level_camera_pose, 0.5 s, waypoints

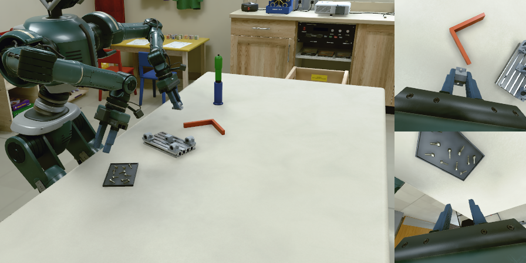R -299 559 1190, -34 87 -36, 73 0 -68, 40. L -87 595 1672, 39 91 -16, -37 0 -93, 24. Base. Camera 682, 0 39 92, 100 1 0
R425640548466587464573500432040 L478649668539591484463500407024 B500500500

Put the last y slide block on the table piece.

L469649638532591474437500422000
